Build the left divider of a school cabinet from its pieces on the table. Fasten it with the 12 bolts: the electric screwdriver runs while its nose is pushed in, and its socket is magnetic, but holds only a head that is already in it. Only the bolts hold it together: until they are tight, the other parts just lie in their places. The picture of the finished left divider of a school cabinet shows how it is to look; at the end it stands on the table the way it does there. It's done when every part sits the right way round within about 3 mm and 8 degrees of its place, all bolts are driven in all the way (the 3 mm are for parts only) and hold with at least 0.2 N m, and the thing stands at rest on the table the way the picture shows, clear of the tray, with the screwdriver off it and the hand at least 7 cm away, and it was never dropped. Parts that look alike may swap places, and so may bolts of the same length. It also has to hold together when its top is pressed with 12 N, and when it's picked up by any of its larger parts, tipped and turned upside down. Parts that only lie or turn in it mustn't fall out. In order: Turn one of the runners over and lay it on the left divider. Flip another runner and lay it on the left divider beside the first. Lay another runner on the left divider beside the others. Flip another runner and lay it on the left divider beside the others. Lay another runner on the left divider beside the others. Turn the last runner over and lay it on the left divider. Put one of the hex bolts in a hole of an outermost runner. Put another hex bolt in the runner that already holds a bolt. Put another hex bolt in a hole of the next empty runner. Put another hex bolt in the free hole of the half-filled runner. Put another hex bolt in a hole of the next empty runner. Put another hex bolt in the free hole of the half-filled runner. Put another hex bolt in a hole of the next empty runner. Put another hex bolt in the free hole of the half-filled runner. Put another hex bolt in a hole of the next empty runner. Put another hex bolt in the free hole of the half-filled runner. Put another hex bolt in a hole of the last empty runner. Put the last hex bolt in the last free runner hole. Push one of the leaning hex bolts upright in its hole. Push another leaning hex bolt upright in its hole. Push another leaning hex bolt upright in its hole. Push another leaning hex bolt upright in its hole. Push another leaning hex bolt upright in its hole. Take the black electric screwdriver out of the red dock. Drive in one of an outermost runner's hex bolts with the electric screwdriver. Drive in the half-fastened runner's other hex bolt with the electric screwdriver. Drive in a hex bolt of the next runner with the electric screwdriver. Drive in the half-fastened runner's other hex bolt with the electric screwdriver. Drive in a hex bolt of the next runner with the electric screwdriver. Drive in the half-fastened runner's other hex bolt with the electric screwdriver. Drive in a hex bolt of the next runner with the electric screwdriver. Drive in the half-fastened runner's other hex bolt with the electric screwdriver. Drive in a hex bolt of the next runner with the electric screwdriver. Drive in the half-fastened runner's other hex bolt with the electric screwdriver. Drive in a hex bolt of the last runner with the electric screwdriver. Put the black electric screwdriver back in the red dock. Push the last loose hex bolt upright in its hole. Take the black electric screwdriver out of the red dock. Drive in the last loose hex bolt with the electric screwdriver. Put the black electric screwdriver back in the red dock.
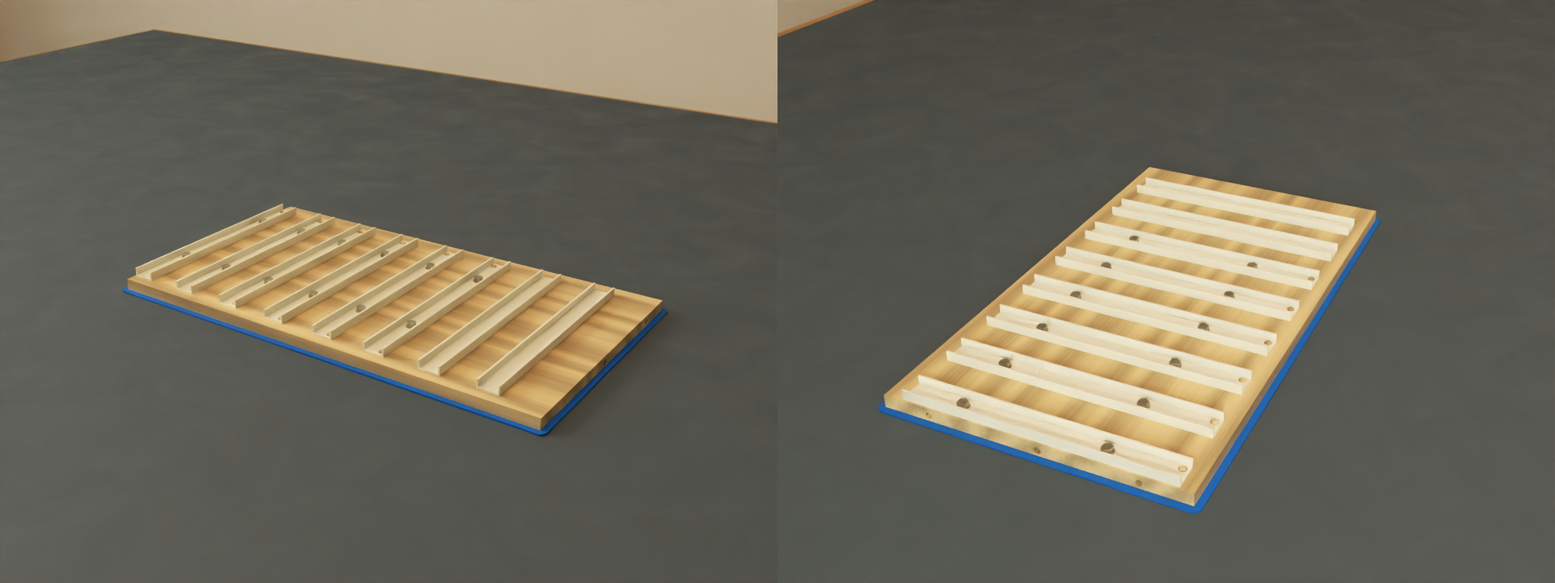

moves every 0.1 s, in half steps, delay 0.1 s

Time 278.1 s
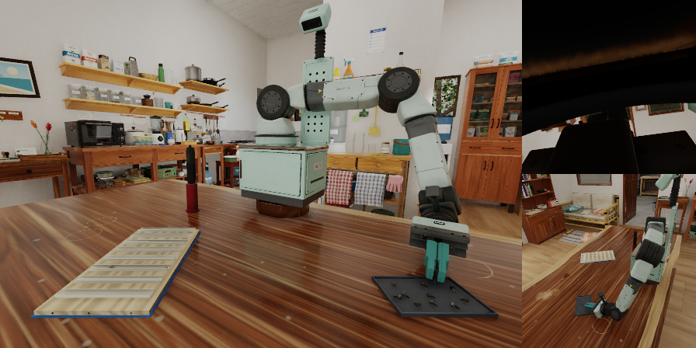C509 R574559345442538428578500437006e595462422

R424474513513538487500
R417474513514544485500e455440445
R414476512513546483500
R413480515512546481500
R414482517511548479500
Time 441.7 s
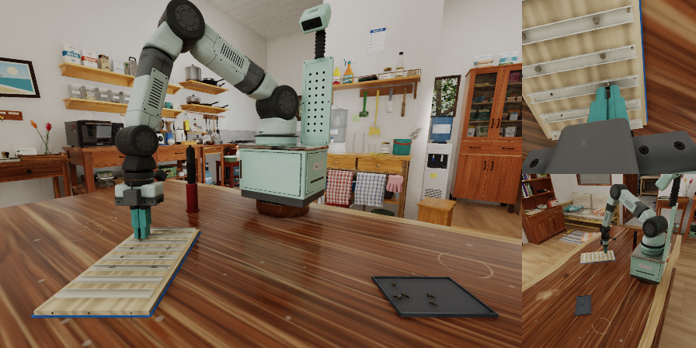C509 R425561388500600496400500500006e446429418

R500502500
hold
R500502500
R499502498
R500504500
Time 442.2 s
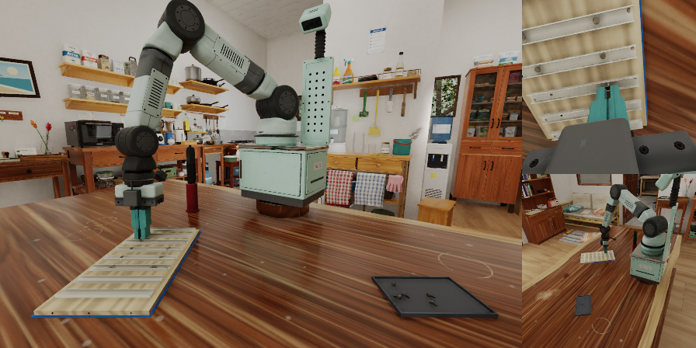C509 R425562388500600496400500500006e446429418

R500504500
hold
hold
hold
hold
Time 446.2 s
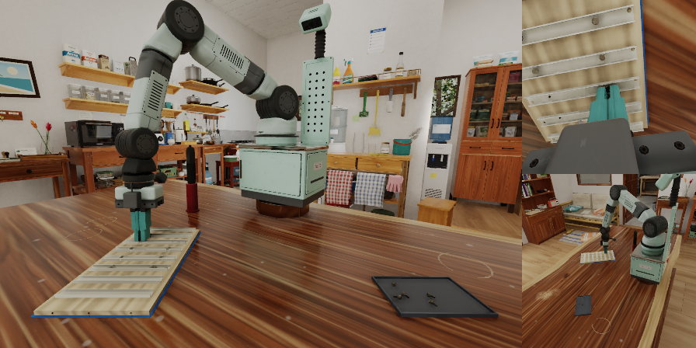C509 R425563387500600496400500501005e445430417

hold
hold
hold
hold
hold
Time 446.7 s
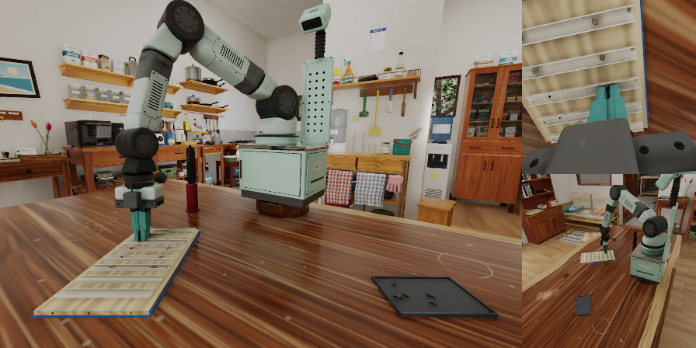C509 R425563387500600496400500501005e445430417

hold
hold
hold
hold
hold
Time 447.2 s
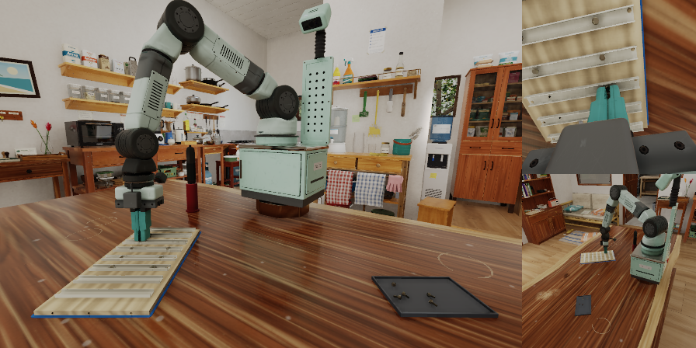C509 R425563387500600496400500501005e445430417

hold
hold
hold
hold
hold
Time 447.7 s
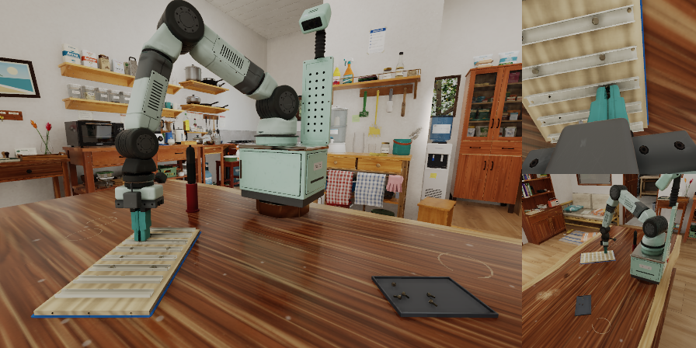C509 R425563387500600496400500501005e445430417

hold
hold
hold
hold
hold
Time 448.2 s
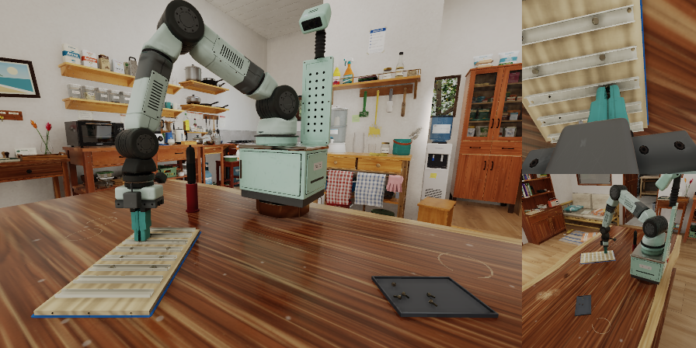C509 R425563387500600496400500501005e445430417

hold
hold
hold
hold
hold
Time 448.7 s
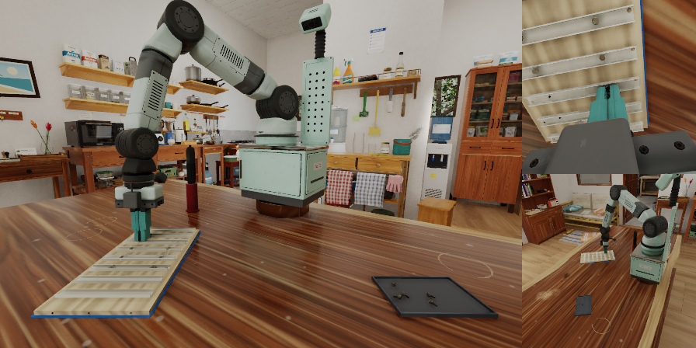C509 R425563387500600496400500501005e445430417

hold
hold
hold
hold
hold
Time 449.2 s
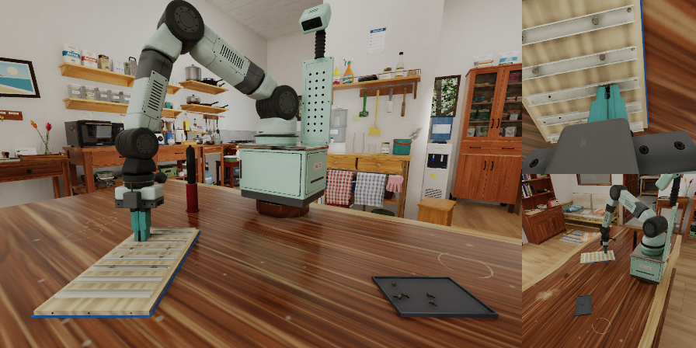C509 R425563387500600496400500501005e445430417

hold
hold
hold
hold
hold
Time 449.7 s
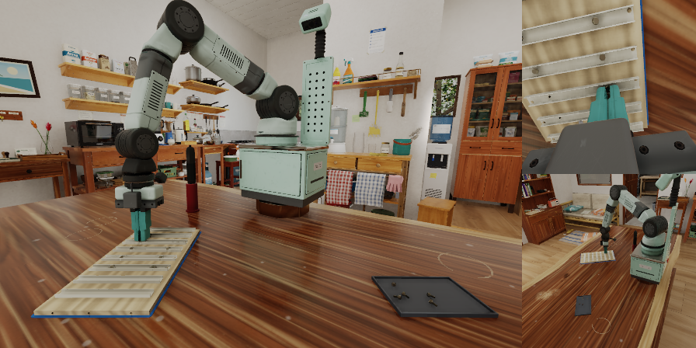C509 R425563387500600496400500501005e445430417

hold
hold
hold
hold
hold
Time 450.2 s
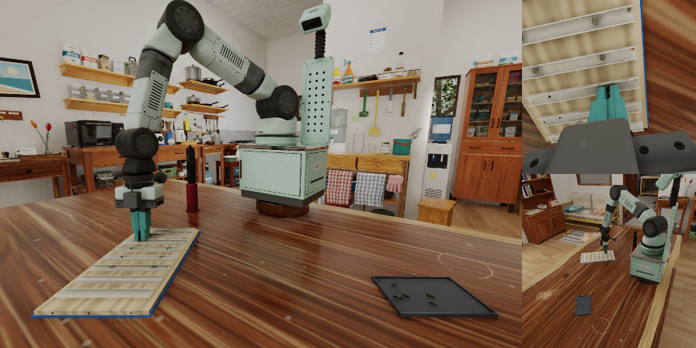C509 R425563387500600496400500501005e445430417

hold
hold
hold
hold
hold
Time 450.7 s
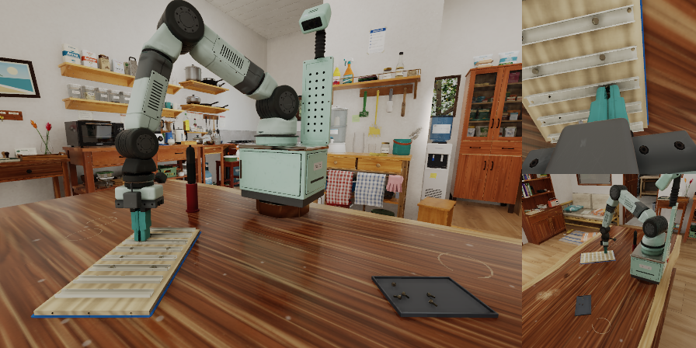C509 R425563387500600496400500501005e445430417

hold
hold
hold
hold
hold
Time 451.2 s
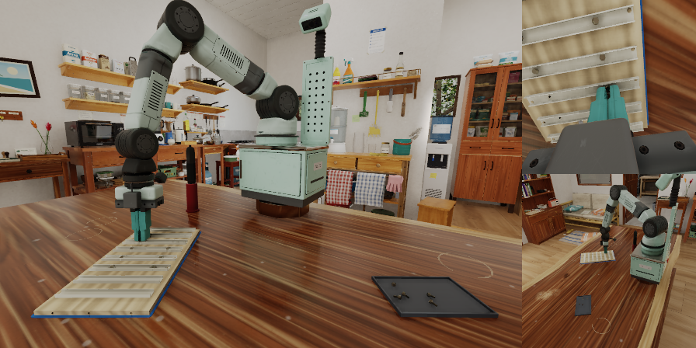C509 R425563387500600496400500501005e445430417

hold
hold
hold
hold
hold
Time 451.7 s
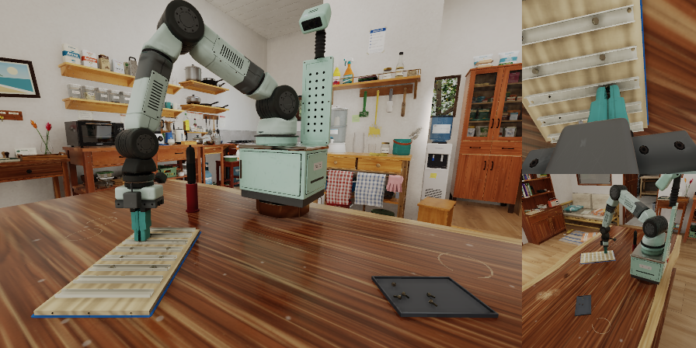C509 R425563387500600496400500501005e445430417

hold
hold
hold
hold
hold
hold
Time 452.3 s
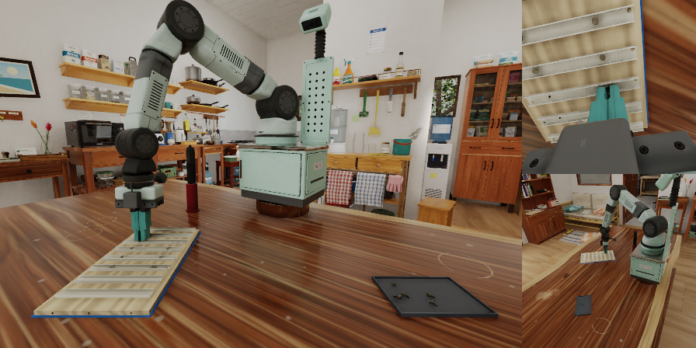C509 R425563387500600496400500501005e445430417

R501502502500500500523
hold
hold
hold
R501500497
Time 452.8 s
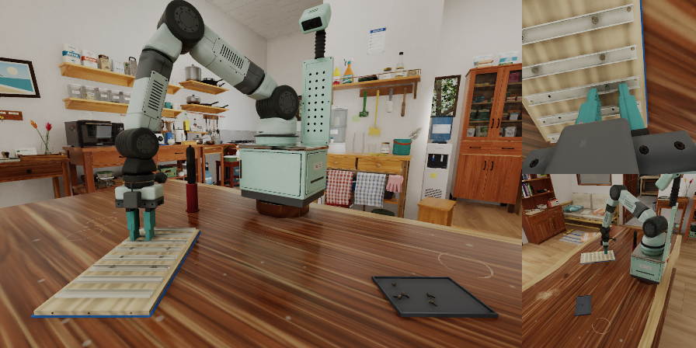C509 R425563388500600496400500501028e445430417

R501494497
R505486497500502500500
R517478494502508499500
R536474486503516501500
R555468479504526500500
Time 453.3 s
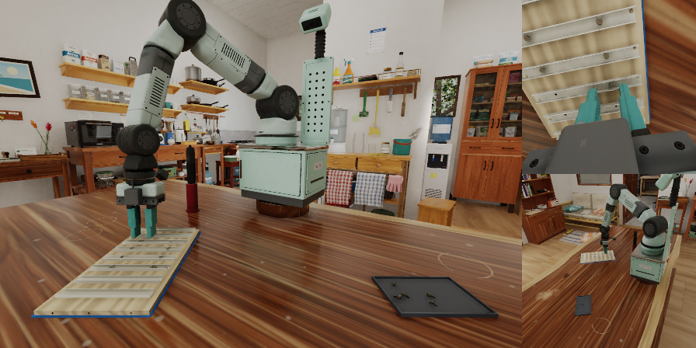C509 R427560387500600496400500503028e447427417

R573466475506532499500
R587472471506538499500
R595480468506540499500
R597482467506542499500
R596484466505542497500
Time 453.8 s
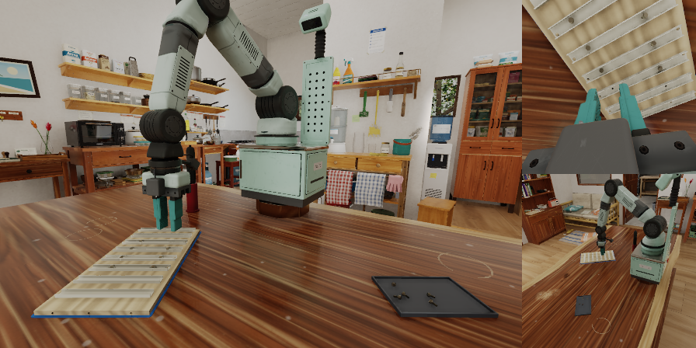C509 R450552379500600502407500537028e470417403

R598488465507542496500
R599492464506542494500
R601494463504544495500
R599498464504544495500
R597502463506542494500
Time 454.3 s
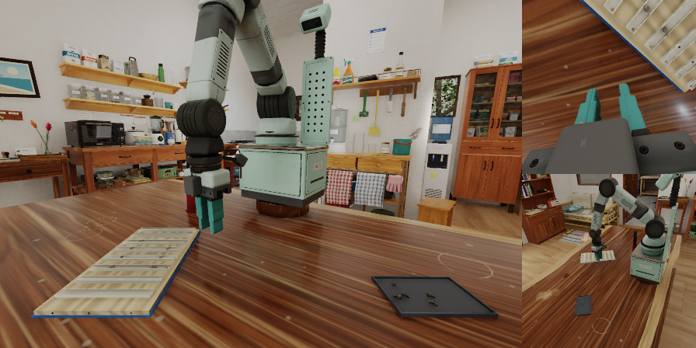C509 R475549370505600505427500568028e485416396

R595504464506540494500
R599506464503542493500
R601506463503542493500
R598504462503542493500
R600504461500542493500
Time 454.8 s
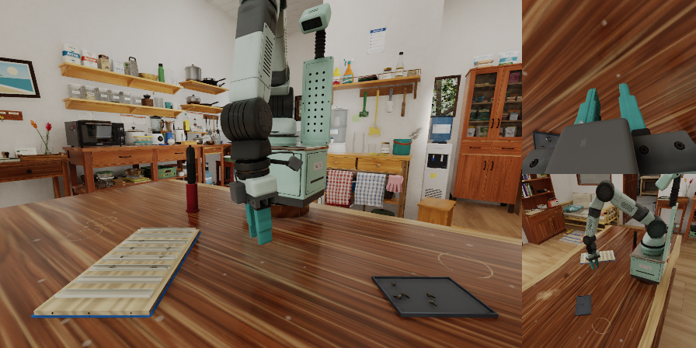C509 R504551359513599506463499593028e506418388

R602506460500544493500
R602506460500544493500
R599510459500542493500
R593514460499540494500
R597516460498542492500
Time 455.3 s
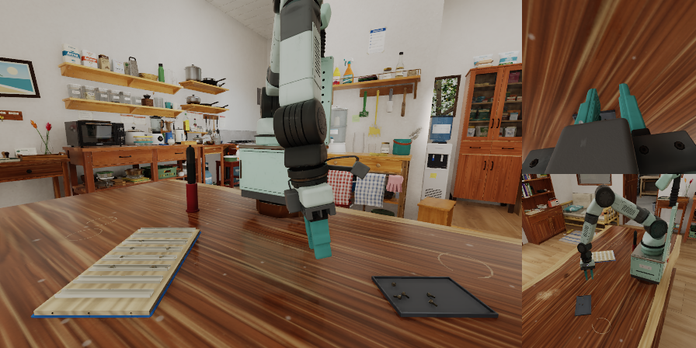C509 R529552350520598501499500600028e518422386

R596518461498542492500
R596524466499538494500
R586526469497534495500
R571526474497530495500
R546522479498522497500
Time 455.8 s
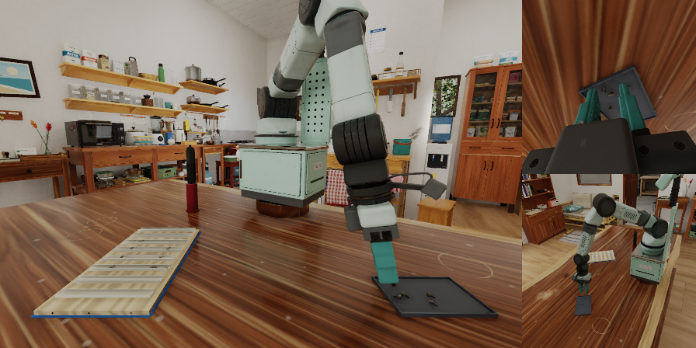C509 R556559339524597490538500593028e536431383

R525514487
R512508493499504498500
hold
hold
hold
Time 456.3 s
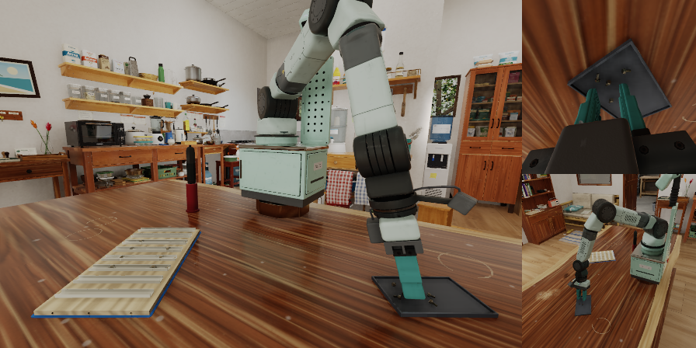C509 R562562337525596488545500589028e538434383

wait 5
R501500502500500500483
R503502501
R502506499
R500508500
R501506502
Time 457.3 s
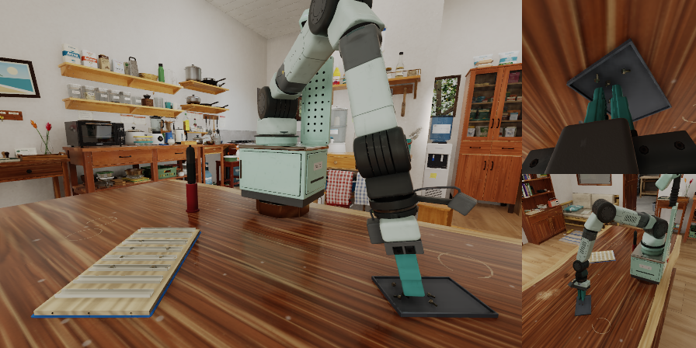C509 R562563337525596488545500589011e538435382

R501506502
R500506500
R499506498
R500504500
hold
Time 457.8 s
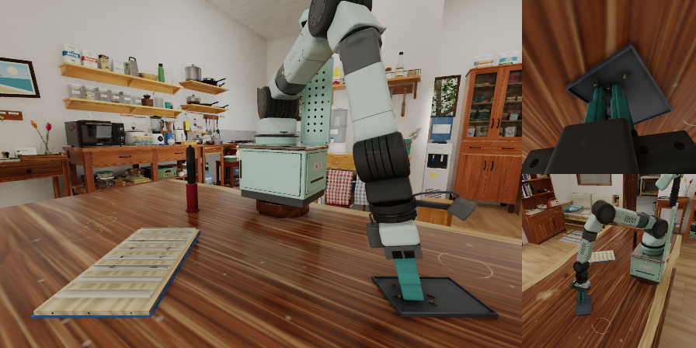C509 R562564337525596488545500589011e538436382

R500502500
hold
hold
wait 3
R500500500500498500496
hold
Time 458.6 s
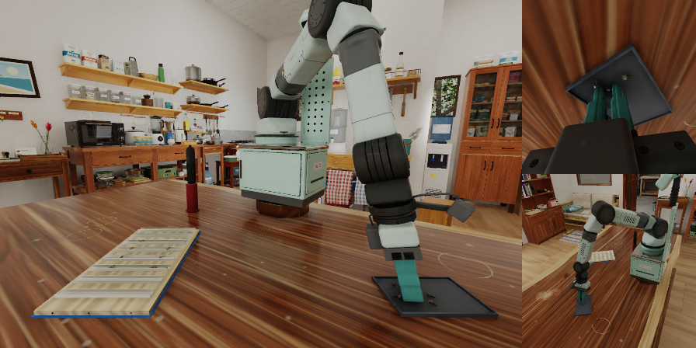C509 R562565337525596488545500589011e538436382

hold
hold
hold
R500500500500500500497
hold
hold
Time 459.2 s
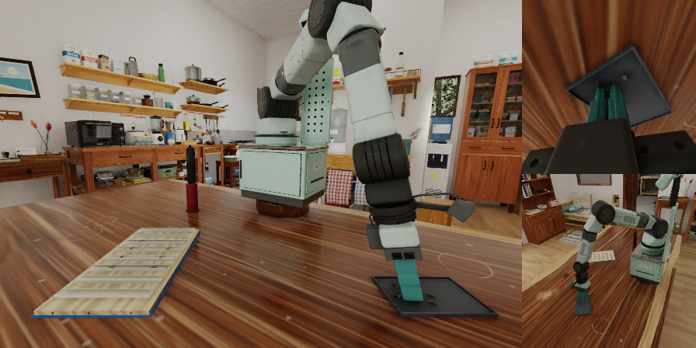C509 R562564337525596488544500590006e538436382

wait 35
R500498500
R500494500500498500500
R501492502500488500500
R502490503500478500500
R505494504500466500500
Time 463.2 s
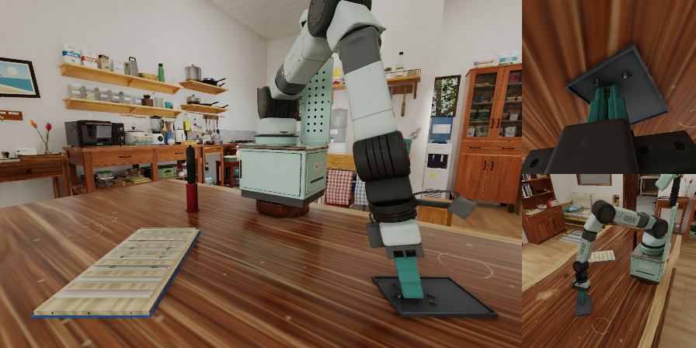C509 R562563337526596490537500593006e537435382

R507498503500456500500
R506500506500452500500
R506498506500450500500
R506500506500450500500
R504500507500452500500
